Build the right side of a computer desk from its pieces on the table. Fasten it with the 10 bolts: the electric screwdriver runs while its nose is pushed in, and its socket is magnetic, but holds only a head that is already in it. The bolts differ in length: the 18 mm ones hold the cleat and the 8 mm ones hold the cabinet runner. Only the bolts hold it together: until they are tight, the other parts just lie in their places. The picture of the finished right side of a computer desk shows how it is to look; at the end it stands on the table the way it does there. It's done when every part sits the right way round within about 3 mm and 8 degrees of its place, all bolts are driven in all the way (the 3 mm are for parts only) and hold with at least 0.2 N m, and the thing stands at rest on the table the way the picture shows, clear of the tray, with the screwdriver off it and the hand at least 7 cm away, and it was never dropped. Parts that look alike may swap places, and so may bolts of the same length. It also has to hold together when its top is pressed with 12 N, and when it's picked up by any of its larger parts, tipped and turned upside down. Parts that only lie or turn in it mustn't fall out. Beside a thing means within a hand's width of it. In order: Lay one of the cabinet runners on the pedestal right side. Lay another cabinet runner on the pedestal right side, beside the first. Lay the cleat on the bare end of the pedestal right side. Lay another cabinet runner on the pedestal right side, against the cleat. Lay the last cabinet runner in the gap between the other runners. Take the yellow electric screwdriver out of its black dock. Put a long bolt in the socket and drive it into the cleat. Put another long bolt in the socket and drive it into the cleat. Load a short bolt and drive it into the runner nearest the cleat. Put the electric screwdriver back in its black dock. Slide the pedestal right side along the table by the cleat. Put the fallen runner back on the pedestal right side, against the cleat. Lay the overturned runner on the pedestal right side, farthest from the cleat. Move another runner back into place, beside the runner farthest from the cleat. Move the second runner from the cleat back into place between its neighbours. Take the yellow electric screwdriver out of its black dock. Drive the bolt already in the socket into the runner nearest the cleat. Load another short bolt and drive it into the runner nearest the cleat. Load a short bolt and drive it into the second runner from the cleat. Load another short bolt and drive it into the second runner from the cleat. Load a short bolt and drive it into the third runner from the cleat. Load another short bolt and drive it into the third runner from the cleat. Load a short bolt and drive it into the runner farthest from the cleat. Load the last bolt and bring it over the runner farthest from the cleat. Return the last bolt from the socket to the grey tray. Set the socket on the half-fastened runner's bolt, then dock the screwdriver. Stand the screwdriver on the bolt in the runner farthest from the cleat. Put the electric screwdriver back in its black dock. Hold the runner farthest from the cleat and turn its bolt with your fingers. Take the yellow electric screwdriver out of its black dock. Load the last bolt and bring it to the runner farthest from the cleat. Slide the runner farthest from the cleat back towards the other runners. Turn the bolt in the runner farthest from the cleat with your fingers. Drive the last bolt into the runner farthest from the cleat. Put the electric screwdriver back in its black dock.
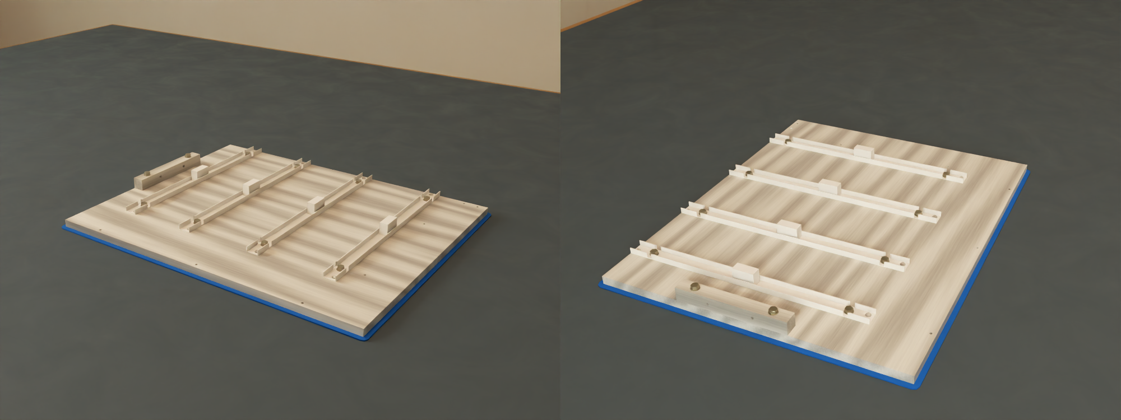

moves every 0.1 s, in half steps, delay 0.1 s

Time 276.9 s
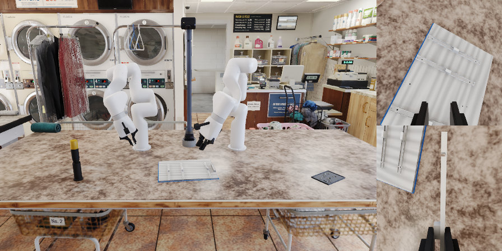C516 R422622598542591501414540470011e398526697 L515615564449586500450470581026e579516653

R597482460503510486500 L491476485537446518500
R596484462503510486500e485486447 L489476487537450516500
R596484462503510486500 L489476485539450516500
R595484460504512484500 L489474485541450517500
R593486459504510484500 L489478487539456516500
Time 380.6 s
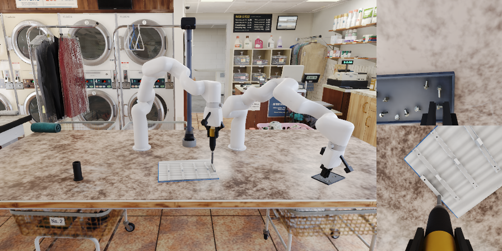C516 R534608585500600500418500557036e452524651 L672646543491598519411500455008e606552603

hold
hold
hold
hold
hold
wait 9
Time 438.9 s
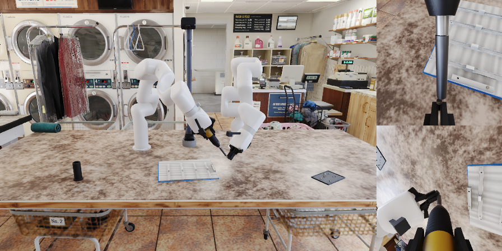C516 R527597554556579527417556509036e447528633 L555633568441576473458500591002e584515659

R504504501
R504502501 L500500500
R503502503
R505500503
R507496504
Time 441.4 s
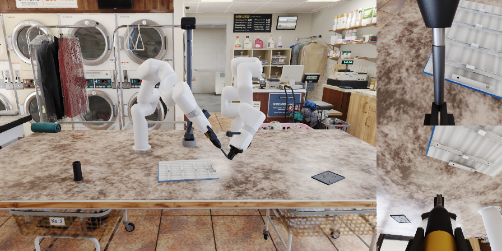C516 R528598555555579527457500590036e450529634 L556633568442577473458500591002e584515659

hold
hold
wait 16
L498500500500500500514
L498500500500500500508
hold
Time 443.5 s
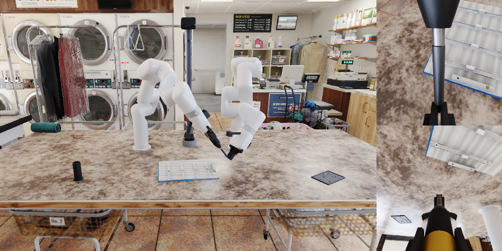C516 R528598555556579526458500591036e450529634 L555633568442577473458500591008e584515659

hold
hold
hold
hold
hold
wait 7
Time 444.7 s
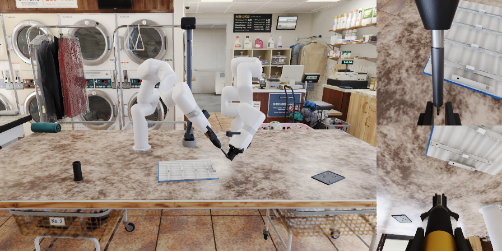C516 R528598555556579526458500591036e450529634 L555633568442577473458500591014e584515659

hold
hold
hold
hold
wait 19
R496494499 L505502503
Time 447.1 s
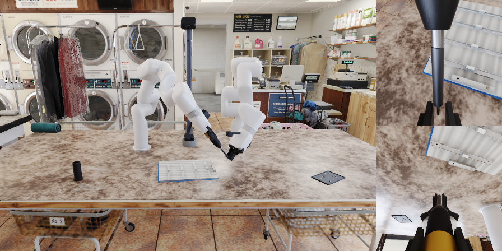C516 R528598555556579526458500591036e450529634 L555633568442577473458500591014e584515659

R489482495 L520504509
R483474494498498501500 L538508514502498500495
R490476499490492508500 L554506514508492500500
R503488513484486513500 L568502509517484498500
R514496524482484516500 L577498499528476495500
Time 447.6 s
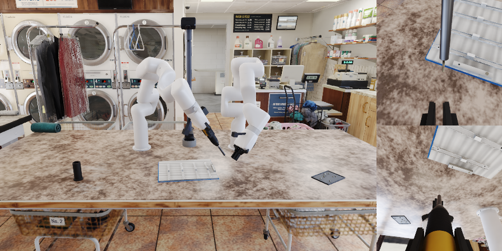C516 R526594554552582524454502589036e449528635 L565634571443578474454496589008e585515660

R513500522481484520500 L581498491536468495500
R515502522481482520500 L580500487537464493500
R517502523481480518500 L573502488533466494500
R516504525482480520500 L560500490526472494500
R514504524482480520500 L556500491524474496500
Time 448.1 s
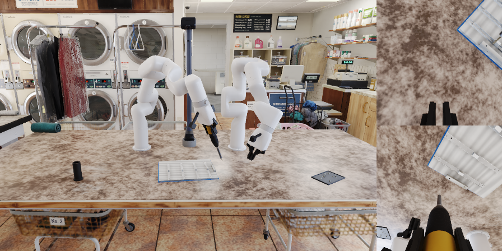C516 R530595561532593515439508579036e451527640 L585634568453587483430475567008e586515657

R516506525482478520500 L562502491526470494500
R515508522484478523500 L578502487529462491500
R515508522486480523500 L588504485531456491500
R513508522488480522500 L599504484533450490500
R514510520489482518500 L602506487533448490500
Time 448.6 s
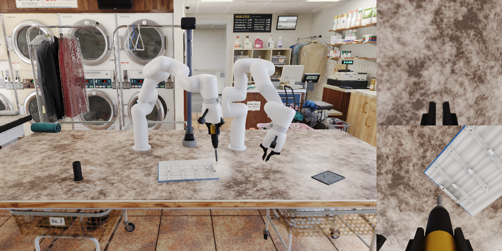C516 R534598567510599505423504564036e456528644 L606635565463593493411467530008e589516649

R509516515492486515500 L599508486532448489500
R504520509496494509500 L599514486528448488500
R501516502 L597514483526448488500e513526439
R500510500500500500500 L601516484524446487500
R500502500 L597516483521446489500
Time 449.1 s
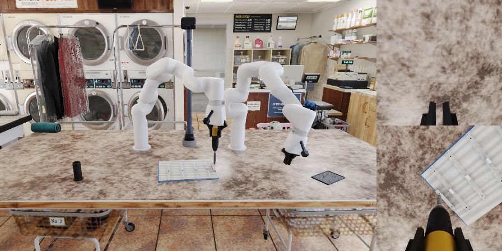C516 R535603570500600500418500558036e460530645 L636638561475597504408477470008e595524630

L599518482519446488500
L595518483517446490500
L597520483517446490500
L597522485515448491500
L580522485510456492500
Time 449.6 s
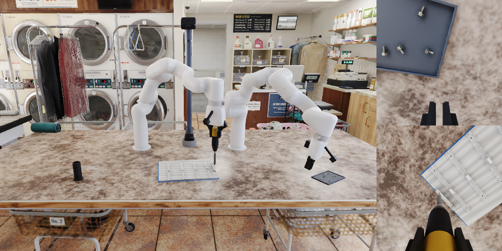C516 R535602570501600500418500558036e460530645 L660643557480598509431493428008e601533617

L565518489508464494500
L548512491505474495500
L530508495503484497500
L513504497502492499500
hold
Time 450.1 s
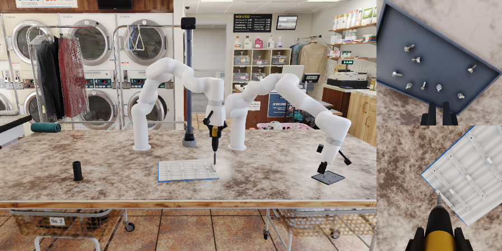C516 R535602570500600500418500558036e460530645 L674647554481598510452500412008e608544610

hold
hold
hold
hold
hold
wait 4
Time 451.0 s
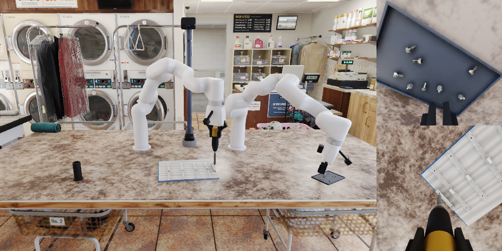C516 R535602570500600500418500558036e460530645 L674646554482598511452501412008e609544610

hold
hold
hold
hold
hold
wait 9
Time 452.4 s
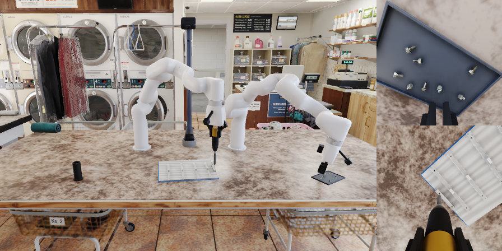C516 R535602570500600500418500558036e460530645 L674646554482598511452501412008e609544610

hold
hold
hold
hold
hold
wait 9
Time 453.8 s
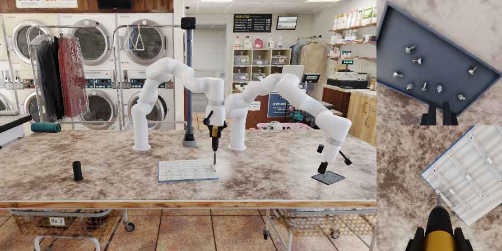C516 R535602570500600500418500558036e460530645 L674646554482598511452501412008e609544610

hold
hold
hold
hold
hold
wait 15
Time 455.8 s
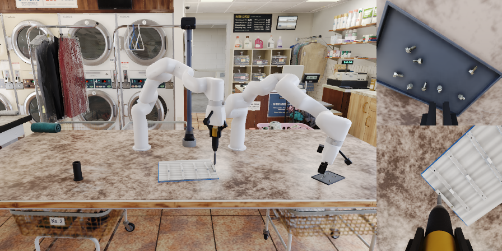C516 R535602570500600500418500558036e460530645 L674646554482598511452501412008e609544610

hold
hold
hold
hold
hold
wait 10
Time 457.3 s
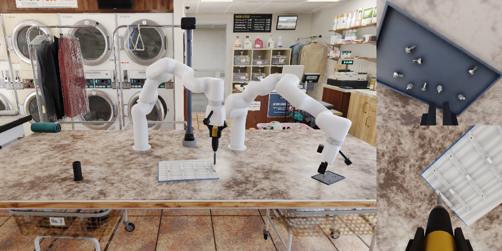C516 R535602570500600500418500558036e460530645 L674646554482598511452501412008e609544610

hold
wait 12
R500500500
R499502498
R499506498
R499506498
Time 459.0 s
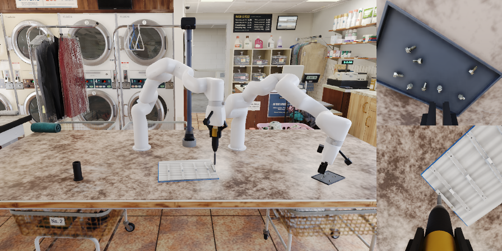C516 R535603570500600500418500558036e460530645 L674646554482598511452501412008e609544610

R500506500
R500504500
hold
R500502500
hold
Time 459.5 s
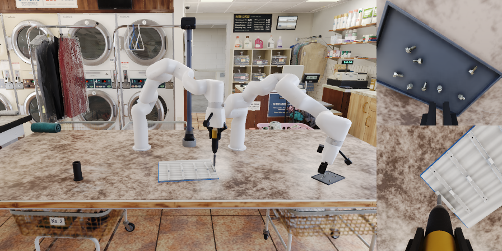C516 R535605569500600500418500558036e460530645 L674646554482598511452501412008e609544610

R500500500
hold
hold
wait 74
R500500500
R500502500e507502506
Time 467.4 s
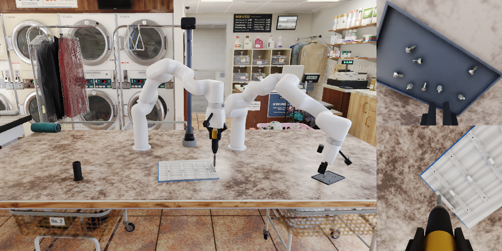C516 R535605569501600500418500558036e460530645 L674646554482598511452501412008e609544610

R500506502
R500506502
R500504500
R500502500
R500504500
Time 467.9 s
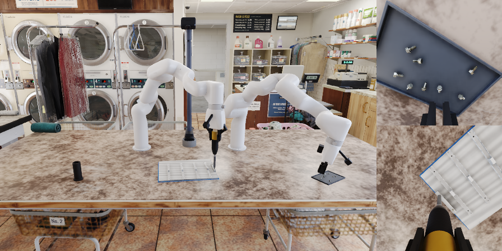C516 R535607569501600500418500558036e461531646 L674646554482598511452501412008e609544610

hold
hold
hold
R502498500
hold
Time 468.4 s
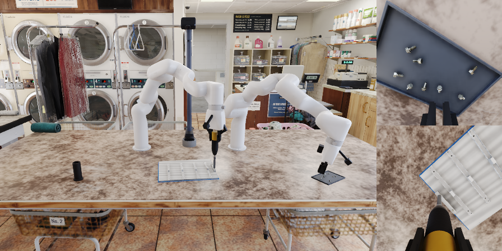C516 R535608570500600500418500558036e461531646 L674646554482598511452501412008e609544610

hold
R500498502
R498500501
R498500500
R499500498
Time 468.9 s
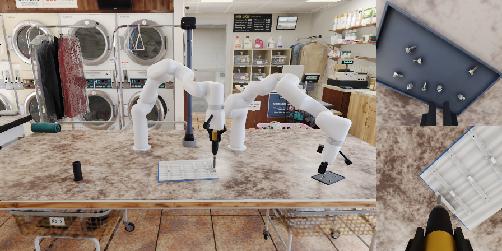C516 R535608570500600500418500558036e461531646 L674646554482598511452501412008e609544610

R500500498
hold
hold
hold
hold
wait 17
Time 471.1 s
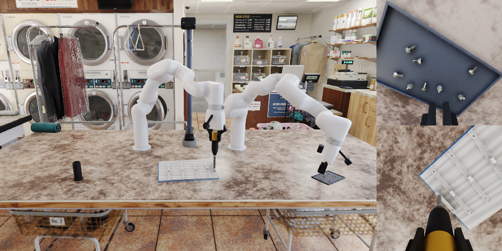C516 R535608570500600500418500558036e461531646 L674646554482598511452501412008e609544610

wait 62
R500502500
hold
R500504500
R500506500
R500508500
R500508500
R500508500
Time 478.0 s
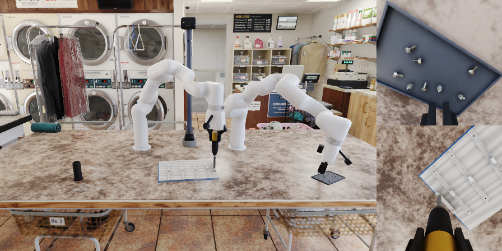C516 R535608569500600500418500558036e461531646 L674646554482598511452500412008e609544610

hold
R500508500
hold
hold
hold
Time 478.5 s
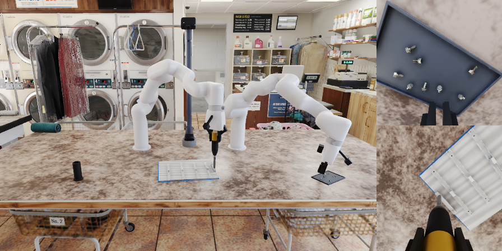C516 R535608569500600501418500558036e462531646 L674646554482598511452500412008e609544610

R500508502
hold
hold
R500508500
hold
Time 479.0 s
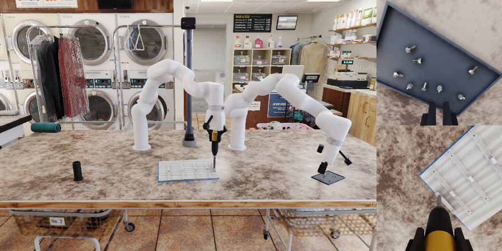C516 R535608570500600500418500558036e461531646 L674646554482598511452500412008e609544610

R500510500
hold
hold
hold
hold
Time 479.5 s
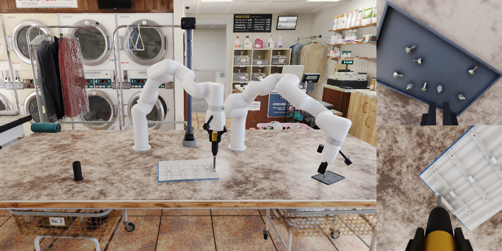C516 R535609569500600500418500558036e462531646 L674646554482598511452500412008e609544610

hold
R500510500
hold
hold
hold
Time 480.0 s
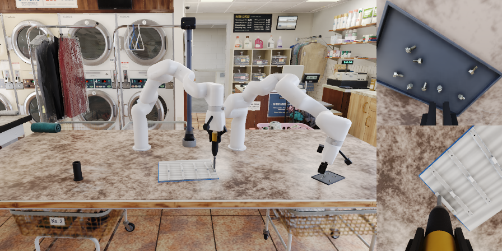C516 R535609569500600501418500558036e462531645 L674646554482598511452500412008e609544610

hold
R500510502
hold
hold
hold
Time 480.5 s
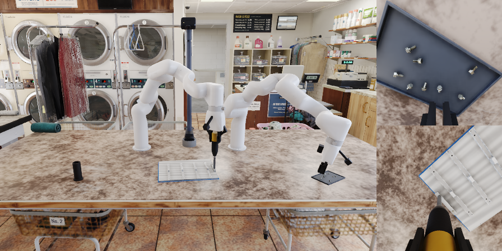C516 R535609570500600500418500558036e462531646 L674646554482598511452500412008e609544610

hold
hold
R500510500
hold
hold
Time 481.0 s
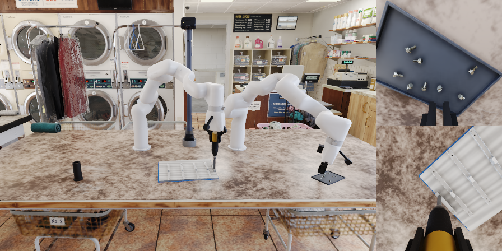C516 R535609569500600500418500558036e462531646 L674646554482598511452500412008e609544610

hold
R500510500 L500510500500504500500
L502524500500510500500
L500530502500510500500
R500510502 L500520502
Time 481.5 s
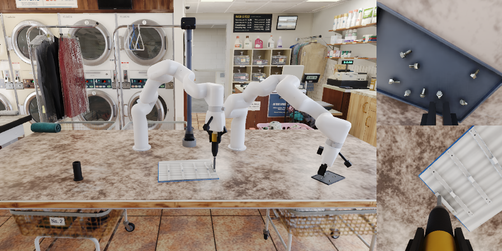C516 R535610569500600501418500558036e462531645 L674650554482598512448501415008e609545609

L502510500
hold
R500510500 L500502500500500500495
hold
hold
